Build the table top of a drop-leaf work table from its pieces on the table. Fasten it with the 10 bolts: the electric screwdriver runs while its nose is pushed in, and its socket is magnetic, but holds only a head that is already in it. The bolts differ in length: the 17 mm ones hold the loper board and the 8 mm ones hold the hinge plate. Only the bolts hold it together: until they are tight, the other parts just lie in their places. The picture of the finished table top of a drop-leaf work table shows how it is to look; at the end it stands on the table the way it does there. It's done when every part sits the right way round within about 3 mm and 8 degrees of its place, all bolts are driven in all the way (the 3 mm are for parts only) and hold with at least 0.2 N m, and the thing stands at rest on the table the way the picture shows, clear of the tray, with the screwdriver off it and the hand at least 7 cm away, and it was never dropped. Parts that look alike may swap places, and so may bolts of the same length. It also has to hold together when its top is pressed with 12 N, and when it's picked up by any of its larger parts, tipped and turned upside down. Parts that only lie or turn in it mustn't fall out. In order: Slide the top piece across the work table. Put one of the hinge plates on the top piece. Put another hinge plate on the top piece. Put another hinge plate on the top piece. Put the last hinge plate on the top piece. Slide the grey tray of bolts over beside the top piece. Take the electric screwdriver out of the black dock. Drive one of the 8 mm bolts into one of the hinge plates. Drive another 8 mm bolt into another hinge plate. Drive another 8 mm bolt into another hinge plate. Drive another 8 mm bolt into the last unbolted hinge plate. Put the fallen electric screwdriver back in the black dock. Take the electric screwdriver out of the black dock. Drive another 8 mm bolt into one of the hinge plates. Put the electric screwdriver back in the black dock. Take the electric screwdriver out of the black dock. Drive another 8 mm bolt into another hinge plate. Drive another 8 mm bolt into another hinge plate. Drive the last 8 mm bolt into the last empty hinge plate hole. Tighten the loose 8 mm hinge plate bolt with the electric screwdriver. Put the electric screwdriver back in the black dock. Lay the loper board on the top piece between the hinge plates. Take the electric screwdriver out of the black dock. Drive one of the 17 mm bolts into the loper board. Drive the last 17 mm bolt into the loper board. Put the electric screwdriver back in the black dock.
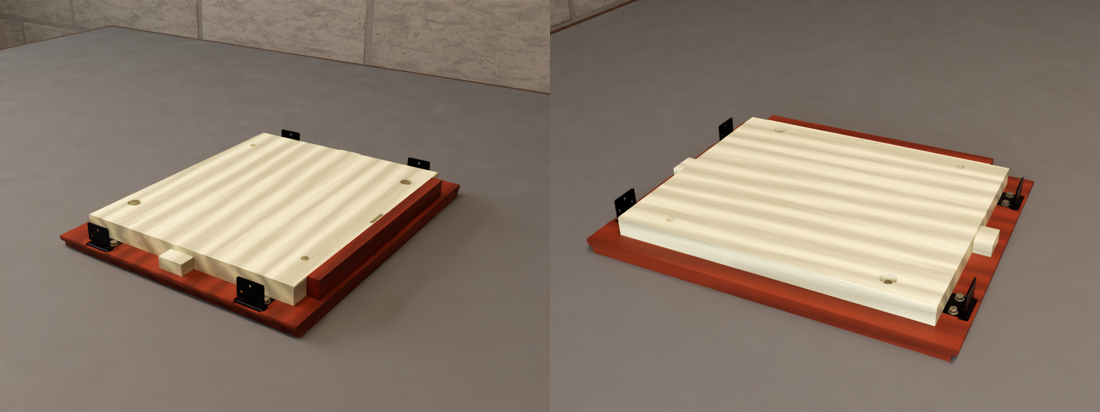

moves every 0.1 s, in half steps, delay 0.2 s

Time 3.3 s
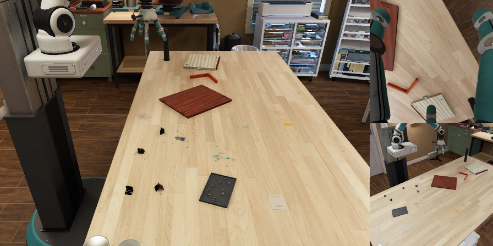C531 R452612651500600500502500600158t500410647i585472647m553573647r447573647l415472647e404493581

R499498498
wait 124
Ri504499498l496499498
Ri512496494l488496494
Ri513496493l487496493
Ri517495490l483495490
Ri513496491l487496491
Ri512496491l488496491
Ri509497493l491497493
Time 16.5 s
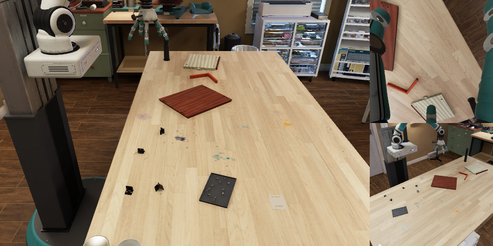C531 R452612651500600500502500600158t500410647i599468640m553573647r447573647l401468640e404493581

hold
hold
hold
B499504500
B497510500
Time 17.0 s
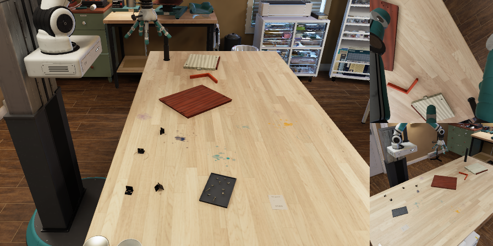C531 R452612651500600500502500600158t500410647i612464630m553573647r447573647l388464630e404493581

Ri502499498l498499498 B494518499
B492526499
B490533499
Ri500500499l500500499 B489538500
B488542499
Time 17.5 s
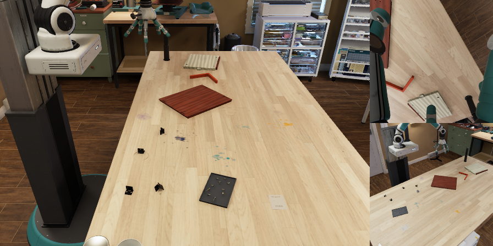C531 R450612660500600500502500600158t500410647i613463629m553573647r447573647l387463629e402493588

Ri501500499l499500499 B487545499
Ri502499498l498499498 B486546499
Ri502499498l498499498 B486546499
Ri503499497l497499497 B487544499
B488541499
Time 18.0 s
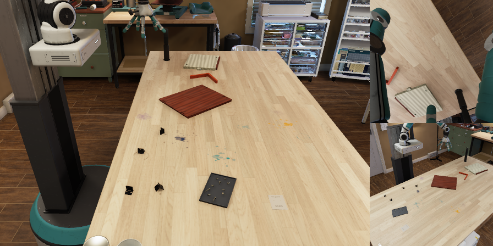C531 R445612681500600500502500600158t500410647i610464631m553573647r447573647l390464631e396493611

B489536499
B491531499
B493525500
R499498496 B495517500
B497509500
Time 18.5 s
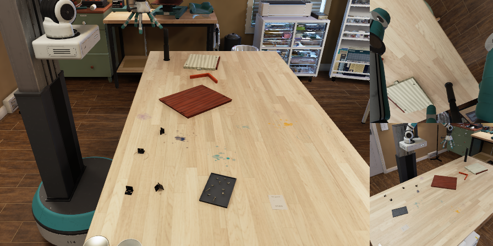C531 R439612704500600500503500600158t500410647i611464631m553573647r447573647l389464631e390493632

hold
hold
hold
hold
hold
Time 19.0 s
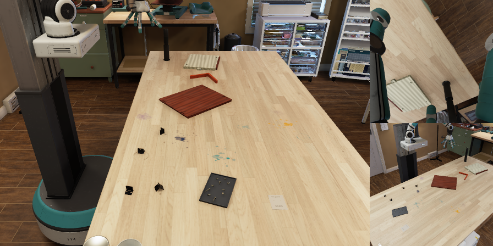C531 R438612706500600500503500600158t500410647i611464631m553573647r447573647l389464631e389493637

hold
hold
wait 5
R508504491500502500500
R521512479500506500500
R541524464498512501500
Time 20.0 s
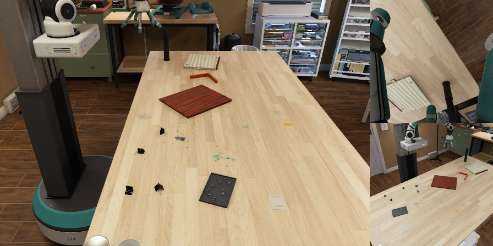C531 R438612707500600500503500600158t500410647i611464631m553573647r447573647l389464631e389493637

R557534453498516501500
R568540444498518501500
R571540441498520501500
R571540438498520501500
R571540438500520500500
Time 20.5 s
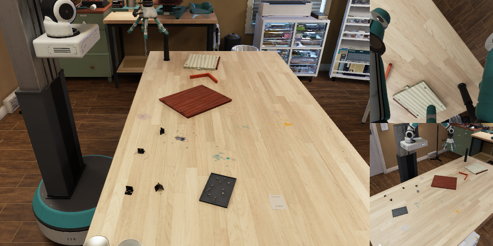C531 R450620697498600499514502599158t500410647i611464631m553573647r447573647l389464631e396496636

R571542438499520498500
R572542437497520500500
R572540437497520500500
R574542438497520500500
R574542438497520500500
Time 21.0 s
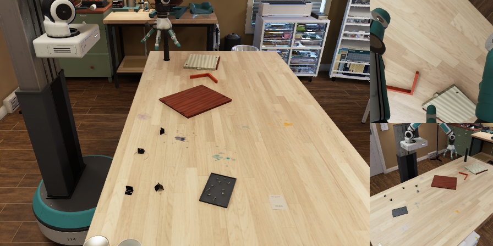C531 R470632681497600498533503594158t500410647i611464631m553573647r447573647l389464631e410503634

R572542440497520500500
R572540440497520500500
R571540438497518500500
R572540437499518498500
R574542438499520498500
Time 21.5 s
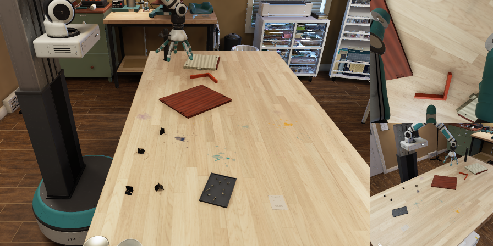C531 R491644664495600496550506586158t500410647i611464631m553573647r447573647l389464631e425515630

R574542438497520500500
R572542440497520500500
R572542440497520500500
R572540440497520500500
R571542441496520498500
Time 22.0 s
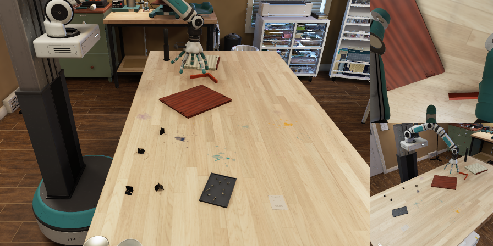C531 R512656648493600495565509575158t500410647i611464631m553573647r447573647l389464631e438532624

R568544441497520497500
R554550450499516498500
R538558464499510498500
R520562483499504498500
R505558493
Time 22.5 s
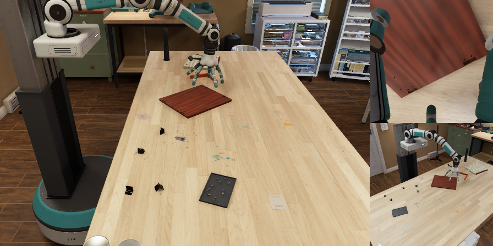C531 R530668633491599494578511562158t500410647i611464631m553573647r447573647l389464631e447558616

R499546498
R499530498
R499516498
hold
hold
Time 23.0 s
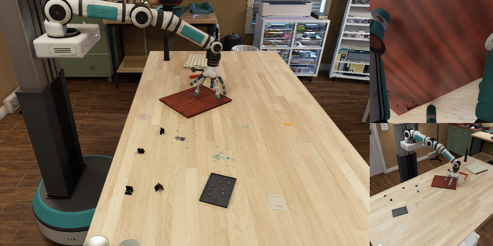C531 R533683630491599493579511561158t500410647i611464631m553573647r447573647l389464631e448578615

hold
hold
hold
R492498494
R485498489
R479496482500506500500
